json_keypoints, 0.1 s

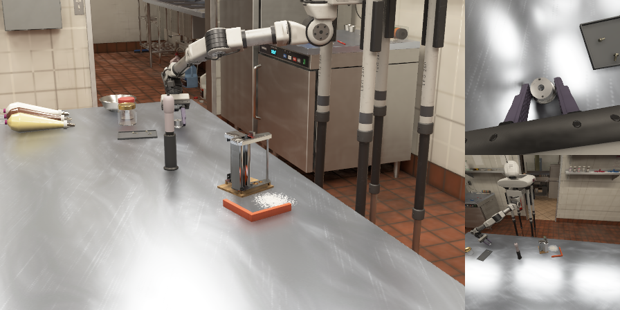R 694 -282 24, 11 68 -73, 99 -16 1, 38. Base. Camera 1357 2042 648, -34 -89 -30, -93 36 -1
{"arm": {"points": [680.6, -362.6, 111.0, 665.6, -277.0, 23.3, 722.8, -286.1, 23.7]}, "base": [0.0, 0.0, 0.000]}

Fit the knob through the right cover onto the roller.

{"arm": {"points": [684.7, -343.6, 135.7, 684.3, -279.1, 34.0, 704.1, -282.3, 33.9]}, "base": [0.2, -0.2, 0.000]}
